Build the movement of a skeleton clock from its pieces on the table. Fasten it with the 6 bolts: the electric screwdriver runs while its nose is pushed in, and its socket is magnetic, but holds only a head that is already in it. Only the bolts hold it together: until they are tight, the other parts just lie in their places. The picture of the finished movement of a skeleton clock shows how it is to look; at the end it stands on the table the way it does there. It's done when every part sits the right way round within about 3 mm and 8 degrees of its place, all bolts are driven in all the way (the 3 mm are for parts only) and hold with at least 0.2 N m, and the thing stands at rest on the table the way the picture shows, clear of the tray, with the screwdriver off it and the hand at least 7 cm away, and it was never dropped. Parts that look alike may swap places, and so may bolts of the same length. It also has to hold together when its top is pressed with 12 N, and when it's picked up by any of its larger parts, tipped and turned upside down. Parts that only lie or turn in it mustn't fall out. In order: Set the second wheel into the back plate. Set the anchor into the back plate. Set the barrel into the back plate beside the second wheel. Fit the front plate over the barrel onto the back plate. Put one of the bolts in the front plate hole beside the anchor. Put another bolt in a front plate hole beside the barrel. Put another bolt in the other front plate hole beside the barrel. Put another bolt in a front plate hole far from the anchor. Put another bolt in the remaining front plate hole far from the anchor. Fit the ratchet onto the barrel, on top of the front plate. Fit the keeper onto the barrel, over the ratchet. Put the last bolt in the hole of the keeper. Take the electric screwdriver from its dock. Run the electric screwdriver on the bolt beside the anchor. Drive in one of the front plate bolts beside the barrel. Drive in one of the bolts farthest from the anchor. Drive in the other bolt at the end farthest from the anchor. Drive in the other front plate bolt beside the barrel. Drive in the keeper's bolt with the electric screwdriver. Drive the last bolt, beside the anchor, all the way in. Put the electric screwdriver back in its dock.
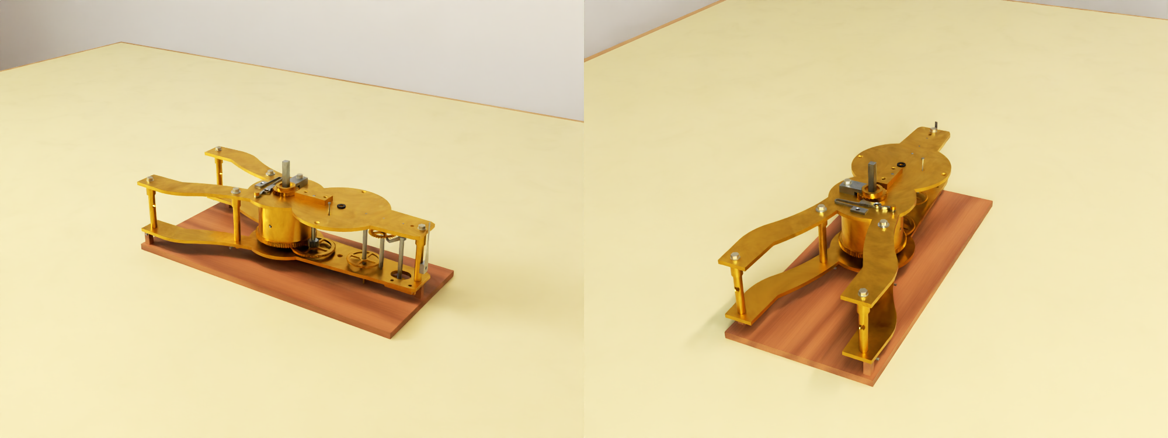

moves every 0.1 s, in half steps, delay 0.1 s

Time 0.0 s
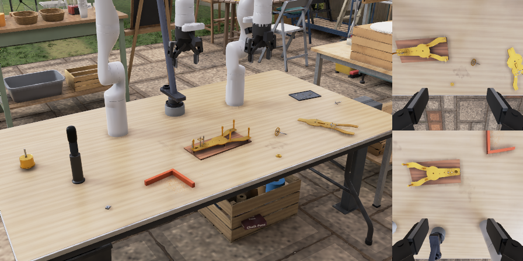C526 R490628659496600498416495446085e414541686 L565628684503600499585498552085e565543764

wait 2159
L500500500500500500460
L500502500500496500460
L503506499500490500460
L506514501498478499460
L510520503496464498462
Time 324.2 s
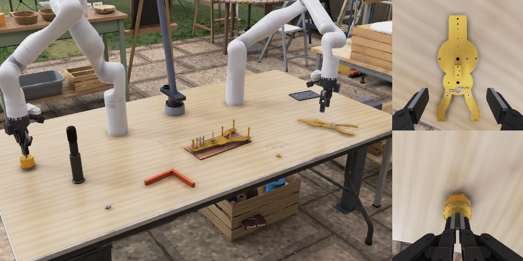C526 R332701625502600496573496432004e387564635 L649696714501600494548505587085e631580786

R511474501500498500500
R527470505500494500500
R551472511500490500500
R573476516500486500500
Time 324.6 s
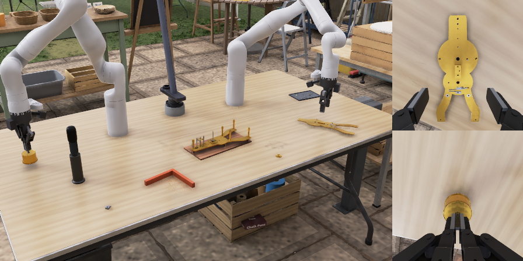C526 R338695626503600496576495435004e392560640 L649696714501600494548505587085e631580786

R590480522502482501500
R599484527502480501500
R602490526500478500500e559466556
R602492526500478500500
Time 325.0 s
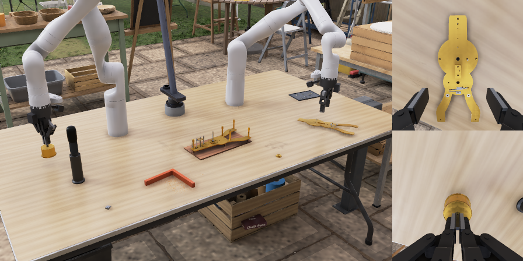C526 R358692632503600496585496447004e405551652 L649696714501600494548505587085e631580786

R602490524501478498500
R603488522501478498500
R606488522501478498500
R605490523500478500500
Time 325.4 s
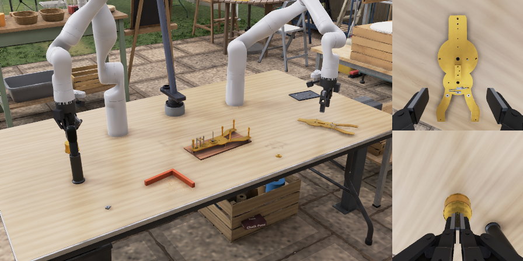C526 R380690637503600497592496461004e414545667 L649696714501600494548505587085e631580786

R603492522502480501500
R601494523501480498500
R599490522501478498500
R598488520501478498500
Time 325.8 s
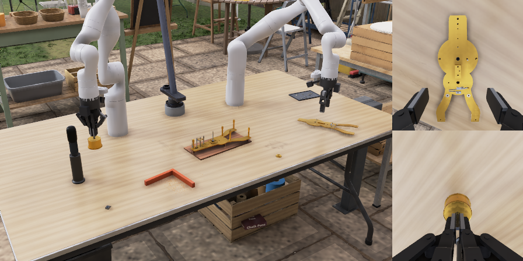C526 R398689641504600498597496474004e417543678 L649696714501600494548505587085e631580786

R597486517500480500500
R601488519501480498500
R603490520501480498500
R603492518501480498500
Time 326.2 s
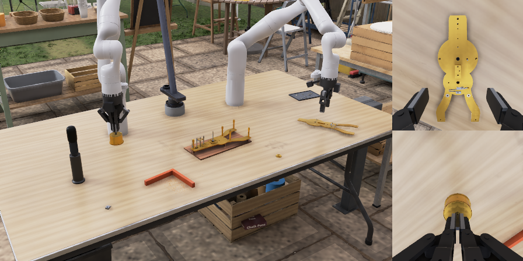C526 R422686646504600499600496491004e416541689 L649696714501600494548505587085e631580786

R604492521501478498500
R608490522501478498500
R607488524501478498500
R605488523501478498500
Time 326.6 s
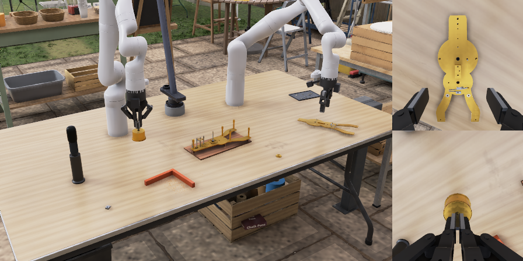C526 R444684650504600499600497507004e420541690 L649696714501600494548505587085e631580786

R605490523501478498500
R607494524501480498500e551508502
R607494524501480498500
R608492522501478498500
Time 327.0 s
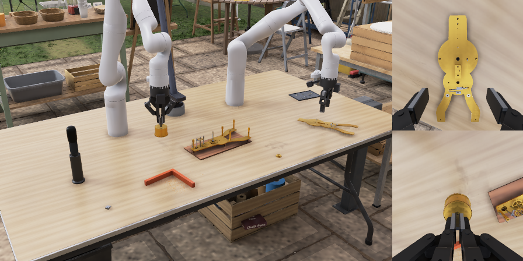C526 R466683655504600500597496523004e430543690 L649696714501600494548505587085e631580786

R606492522501478498500
R603494522501478498500
R603492520501478498500
R603488520501480498500
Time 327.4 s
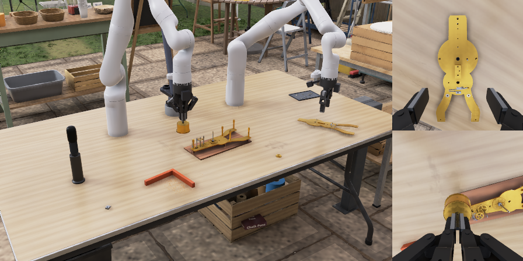C526 R488681660504600501592496538004e442546690 L649696714501600494548505587085e631580786

R603490522501480498500
R605492523498478499500
R602494524498480499500
R594496522501482498500
